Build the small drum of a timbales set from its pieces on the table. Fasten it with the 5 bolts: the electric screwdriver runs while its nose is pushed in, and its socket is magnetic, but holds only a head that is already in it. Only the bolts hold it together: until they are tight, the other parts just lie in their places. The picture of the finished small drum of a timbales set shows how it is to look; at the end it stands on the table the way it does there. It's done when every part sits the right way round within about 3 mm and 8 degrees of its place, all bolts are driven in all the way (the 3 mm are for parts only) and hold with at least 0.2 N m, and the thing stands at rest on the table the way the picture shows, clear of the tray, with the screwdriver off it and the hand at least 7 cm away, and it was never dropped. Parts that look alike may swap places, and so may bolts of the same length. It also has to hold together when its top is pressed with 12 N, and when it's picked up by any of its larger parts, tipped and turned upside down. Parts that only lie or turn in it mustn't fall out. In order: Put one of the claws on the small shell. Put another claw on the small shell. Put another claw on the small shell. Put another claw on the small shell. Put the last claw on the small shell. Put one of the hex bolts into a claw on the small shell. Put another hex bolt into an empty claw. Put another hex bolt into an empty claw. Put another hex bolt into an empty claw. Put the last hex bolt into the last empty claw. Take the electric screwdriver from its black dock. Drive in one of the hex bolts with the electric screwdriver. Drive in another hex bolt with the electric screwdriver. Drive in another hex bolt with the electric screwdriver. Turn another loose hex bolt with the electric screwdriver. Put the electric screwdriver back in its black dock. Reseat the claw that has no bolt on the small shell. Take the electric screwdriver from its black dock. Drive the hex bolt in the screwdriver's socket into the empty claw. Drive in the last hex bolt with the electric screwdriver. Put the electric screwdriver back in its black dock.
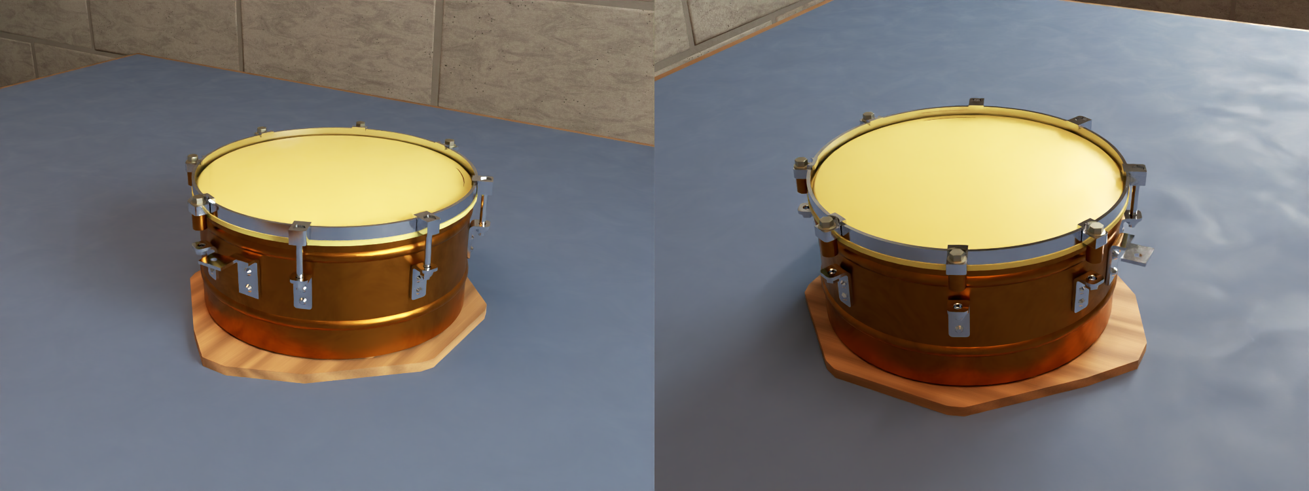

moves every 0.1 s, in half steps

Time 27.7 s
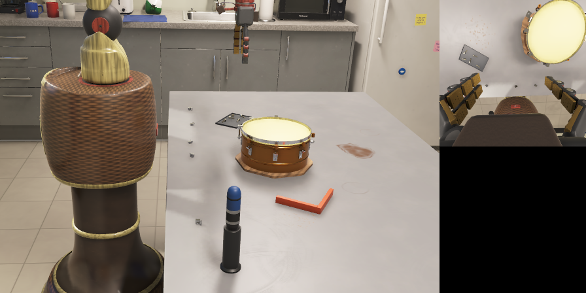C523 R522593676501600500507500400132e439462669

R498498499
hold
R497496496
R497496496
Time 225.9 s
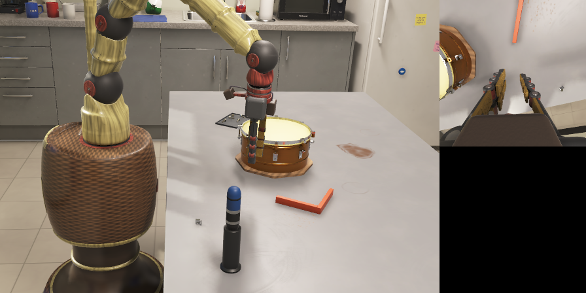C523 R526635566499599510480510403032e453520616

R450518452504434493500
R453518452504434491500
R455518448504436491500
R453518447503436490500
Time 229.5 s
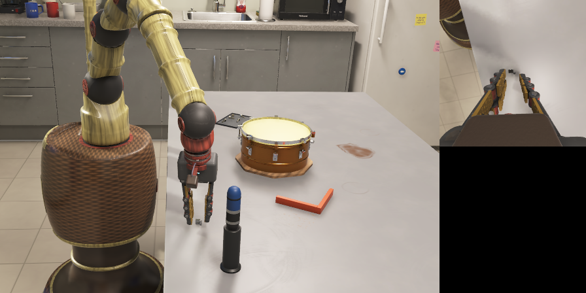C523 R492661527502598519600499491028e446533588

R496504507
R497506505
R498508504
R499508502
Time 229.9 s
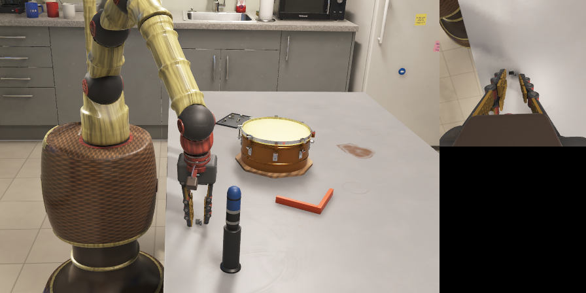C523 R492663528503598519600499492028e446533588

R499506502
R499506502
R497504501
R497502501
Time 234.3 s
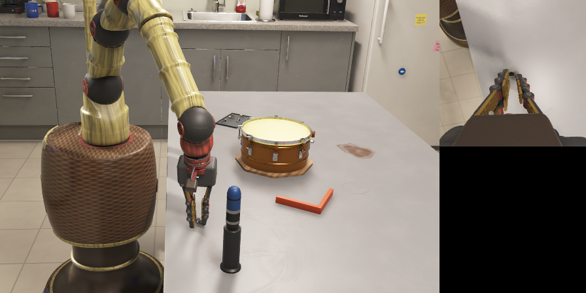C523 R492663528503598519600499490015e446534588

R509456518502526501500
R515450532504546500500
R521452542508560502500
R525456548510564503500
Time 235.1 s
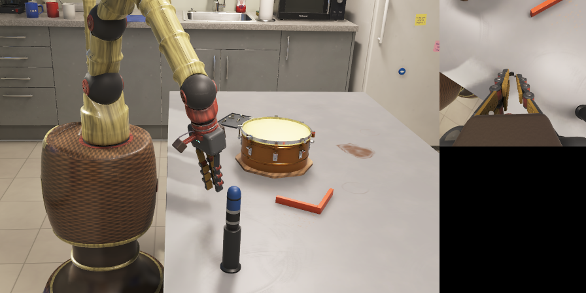C523 R502647547518596522557509419015e442522602

R532468552516564504500
R532470552518564505500
R531470554520564505500
R533468555521564506500
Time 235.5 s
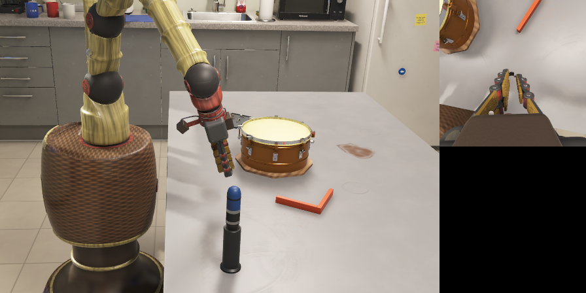C523 R509641558525594525512522403015e440518609

R533468555521564506500
R533470555523564507500
R535474556525562508500
R536478558527562509500
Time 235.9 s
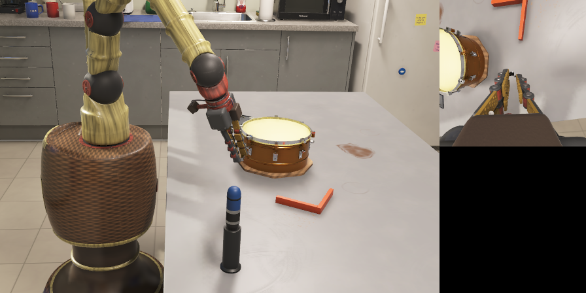C523 R517636571532591527466538414015e438515616

R536480558527562509500
R532480556527560509500
R532480556529560510500
R534480557530560511500
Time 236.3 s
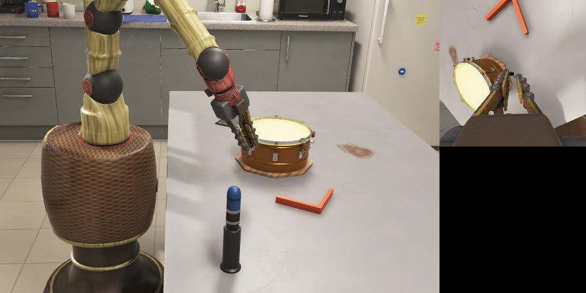C523 R525632583538588530429548448015e437512622

R535482556532560512500
R533482555532560512500
R533482555532558512500
R534484557534558513500
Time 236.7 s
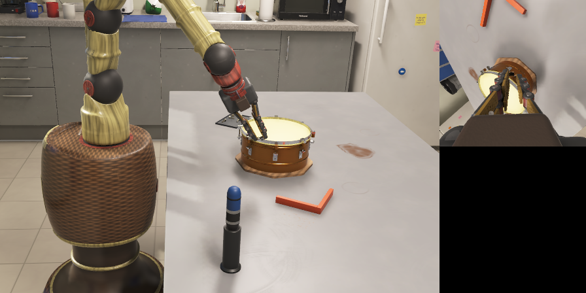C523 R533629596543584532412547496015e437511626

R534488557536558513500
R530490556536558513500
R528492556538558514500
R529494557538556514500
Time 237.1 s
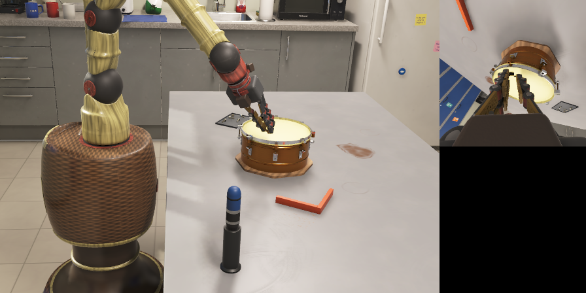C523 R540627608549580535417531545015e437510630

R530498560539554515500
R531502558539554515500
R529506550535548515500
R524510541529540513500
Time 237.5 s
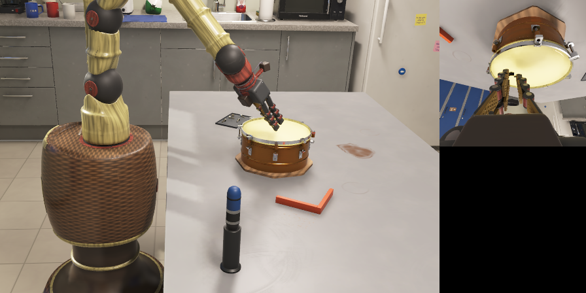C523 R548628619553577537438505578015e440510632

R517516529519526507500
R510522516
R503518508
hold
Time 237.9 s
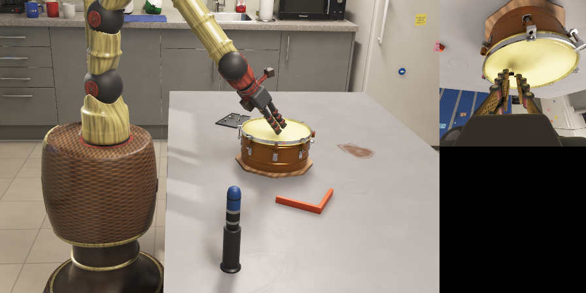C523 R550633622554576537445499583015e443511632

hold
R497496501500500500500
hold
hold
R497496501
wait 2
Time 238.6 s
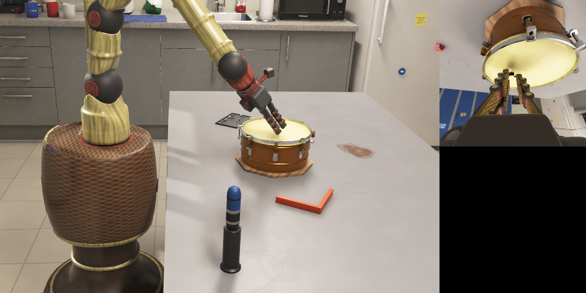C523 R550633622554576537445499583015e443511632

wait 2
R497498501
R496500498
R495502497
R495504497
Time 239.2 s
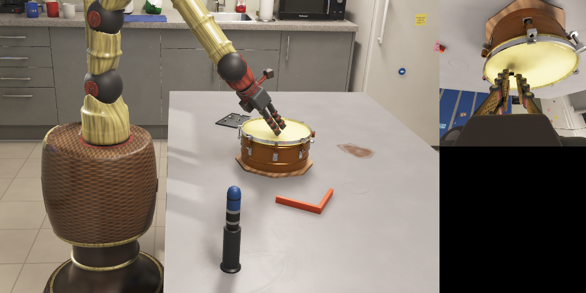C523 R549633622554576537444499583015e443512632

R496504498
R498502499
R497502501
R497504501
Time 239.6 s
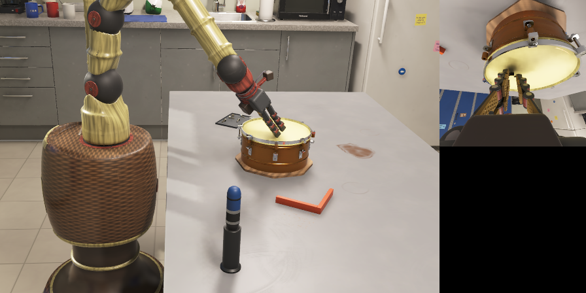C523 R549635621554576537444499583015e444512631

R497504501500500500514
R497496501500500500507
hold
hold
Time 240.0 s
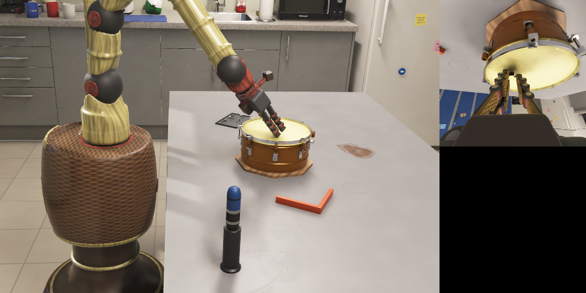C523 R549635621554576537444499583016e444512631

hold
hold
R499498502
R499498502499500502506
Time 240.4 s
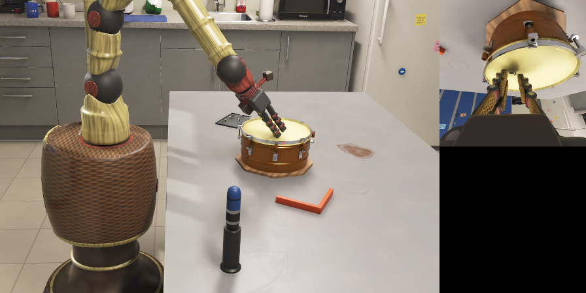C523 R549635621554576537444499583022e444512631

R498498504492500512500
R500496504485500521500
R500496504482500527500
R501496503481500529500
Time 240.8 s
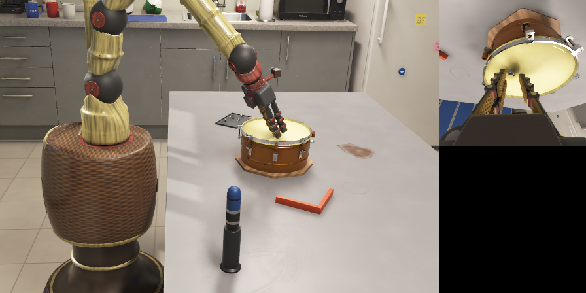C523 R550635622541587528445499583028e445511634

R501496503479500528500
R502496501479500528500
R502498501479500528500
R499502502480500530500
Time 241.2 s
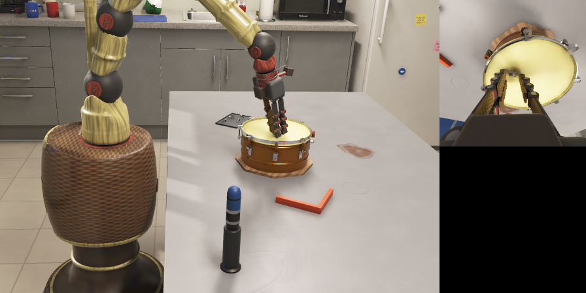C523 R550635623521597515445500583028e451511637

R497502501481500529500
R499500497482500527500
R498498499485500521500
R497500501487500516500
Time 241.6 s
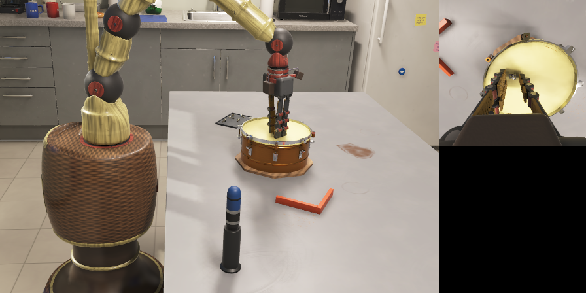C523 R551637623503600503445500583028e459514639

R497498501493500510500
hold
hold
hold
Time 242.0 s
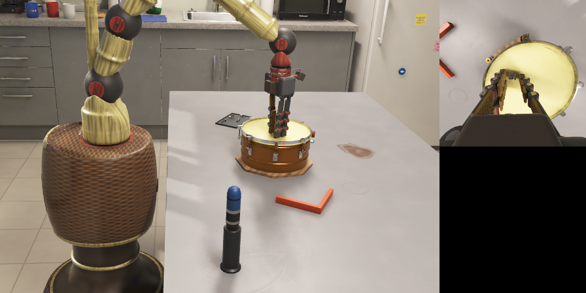C523 R550637622500600501445500583028e461515640

hold
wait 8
R496498500500502500500
R494498499500504500500
R495498497
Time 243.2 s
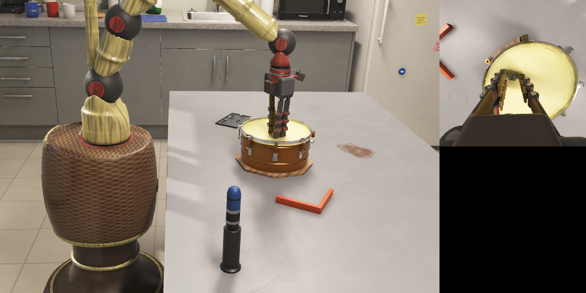C523 R550637622500600501446500584028e461515640

R496498498
R496498498
R497498501500500500472
hold
hold
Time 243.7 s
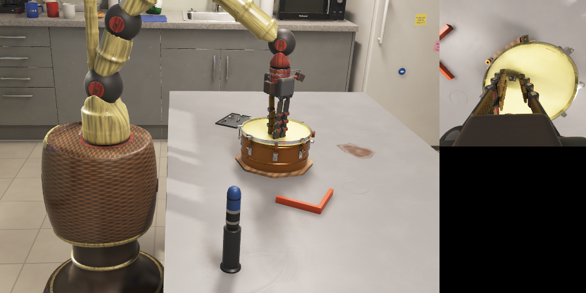C523 R550637622500600501446500584028e461515639

R498496499
hold
hold
hold
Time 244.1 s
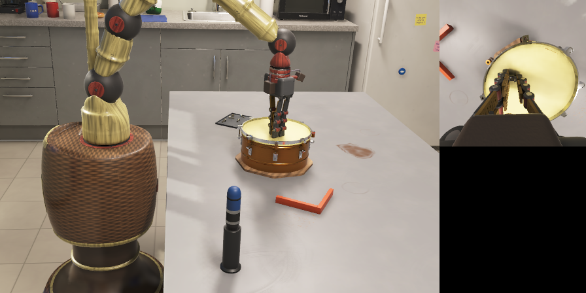C523 R550637622500600501446500584016e461515639

hold
hold
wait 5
R497496501
R496486498500504500500
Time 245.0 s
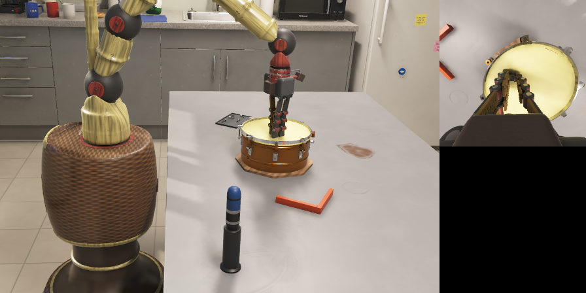C523 R550637622500600501447499585015e461515639

R497474492500512500500
R499466479500528500500
R496464467500544500500
R496468455500554500500
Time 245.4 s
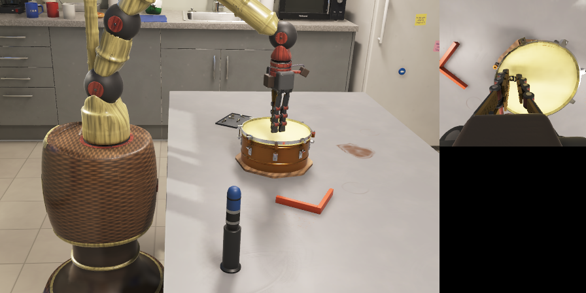C523 R550630616501600501469499595015e459514638

R495472448500558500500
R495484453499554502500
R497496462497544501500
R496508476497530501500
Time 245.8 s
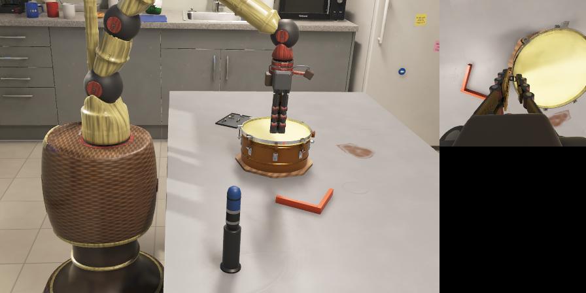C523 R550629607500600501506499600015e458514635

R498514486498518499500
R499510493
R498502499500502500500
hold
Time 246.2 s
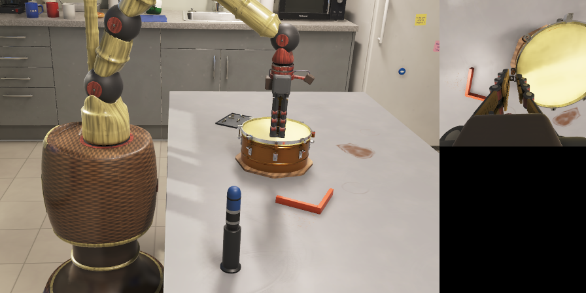C523 R550631605500600501511499599015e460515634

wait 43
R497500501
R499504502500498500500
R499508502
R499512502
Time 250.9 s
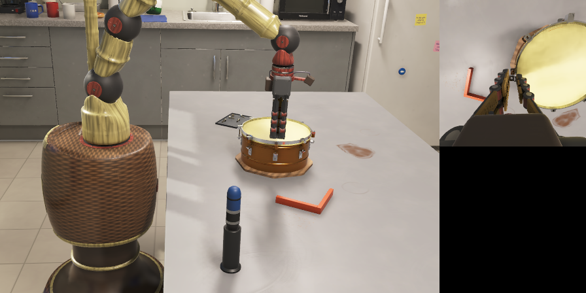C523 R550632605500600501510499599015e460516633

R497512501
R496512503
R498508504499500497500
R498506504
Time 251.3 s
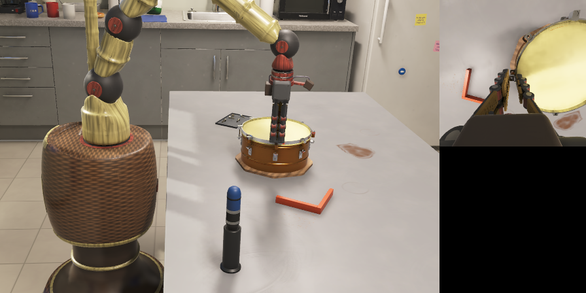C523 R550636605500600501510499599015e461516633

R499502502
R499502502
hold
R496498503
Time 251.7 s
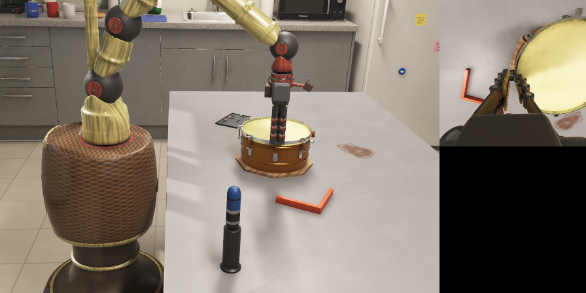C523 R550637605501600501510499599015e462517633

R496498503
hold
hold
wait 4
R498498504
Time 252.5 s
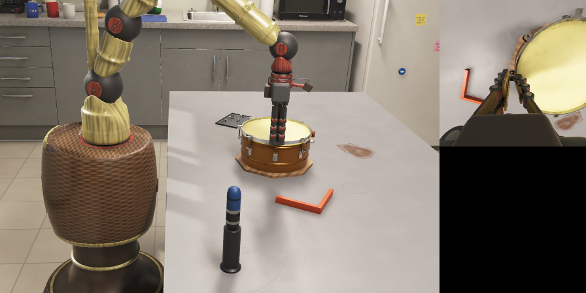C523 R550637606501600501510499599015e462517633

hold
R497500501
R497502501
R497502501
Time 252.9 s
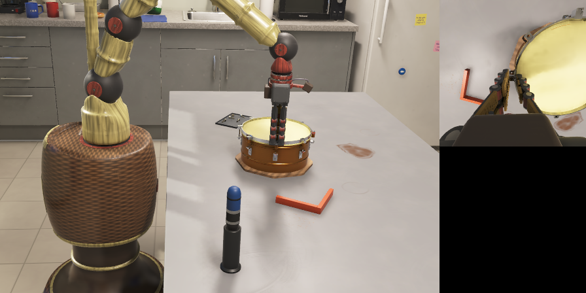C523 R550638606501600501510499599015e462517633

R497500501
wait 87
R497500501500500500514
R497500501500500500509
hold
hold
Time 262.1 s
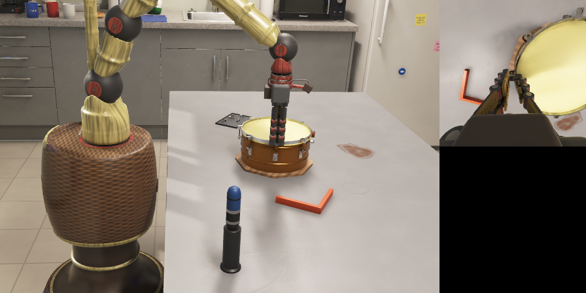C523 R550638606501600501510499599015e462517633

hold
hold
R497500501499500502497
R496488503
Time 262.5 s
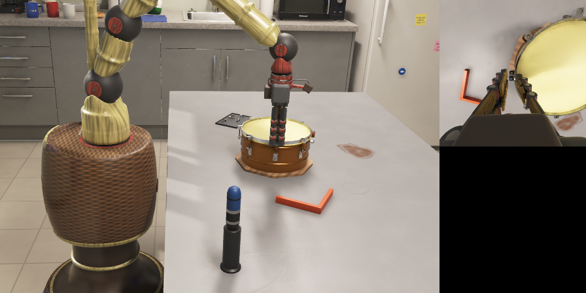C523 R550638606500600501510499599021e462517633

R496470507500498500500
R493454528500490500500
R487446556500480500500
R485452580499474502500
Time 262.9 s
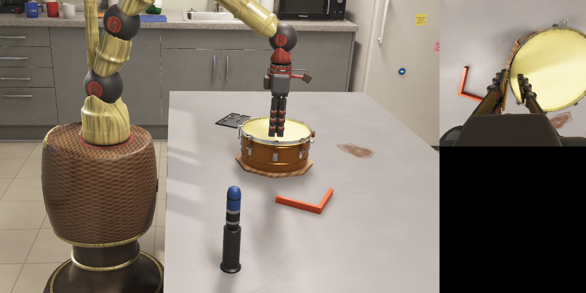C523 R549630612500600501502499600022e458514636

R485462591499472502500
R485478596499470502500
R483488597501470503500
R479494599501470503500
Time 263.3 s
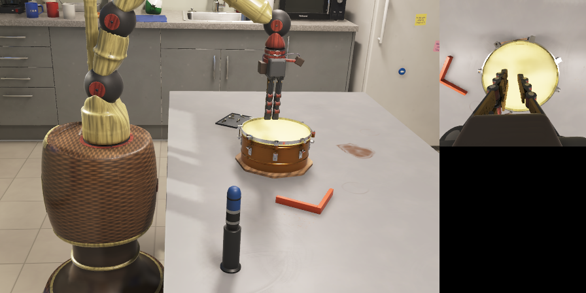C523 R545625632499600499481500598022e452510645

R479498599501472503500
R480500597501472503500
R482504594501472503500
R482508594501472503500
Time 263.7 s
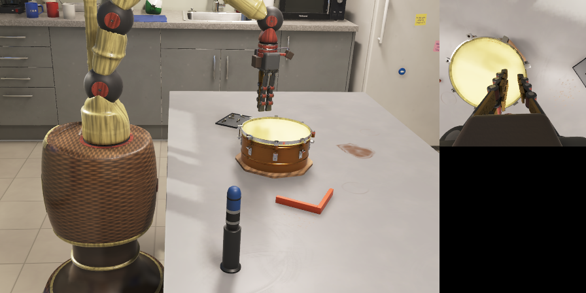C523 R541625654498600498460501592022e449509652

R480512597501472503500
R479514599501472503500
R482516598502472501500
R485518597502474501500
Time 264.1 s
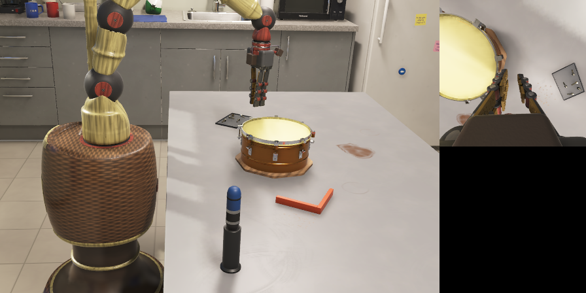C523 R537629675497600496442501581022e449510659

R486522598502474501500
R485524596501474503500
R482528594501474503500
R483530592502474501500
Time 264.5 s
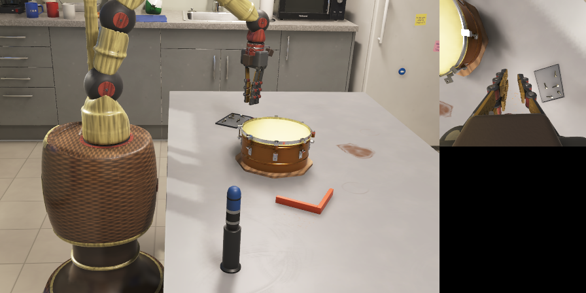C523 R534635697496600495427501568022e452512667

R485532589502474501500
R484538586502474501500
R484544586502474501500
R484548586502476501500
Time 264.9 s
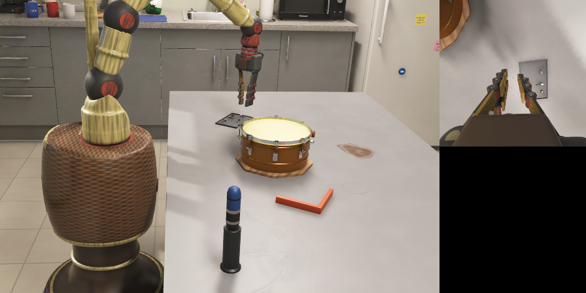C523 R530643717496600493415500552022e456517677

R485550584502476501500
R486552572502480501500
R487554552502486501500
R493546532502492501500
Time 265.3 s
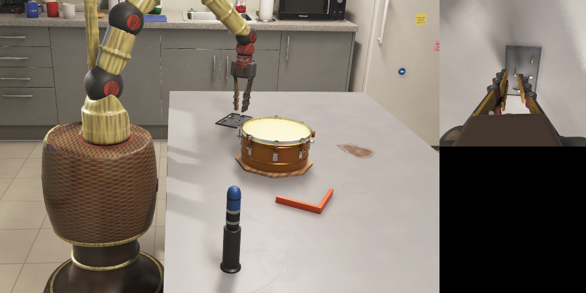C523 R527655732496600492408500539022e461523688

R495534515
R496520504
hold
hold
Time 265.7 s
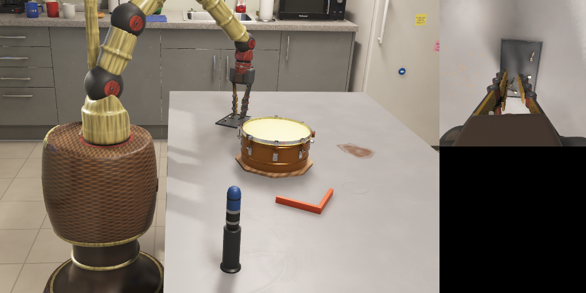C523 R526661735496600492407499538022e463526690

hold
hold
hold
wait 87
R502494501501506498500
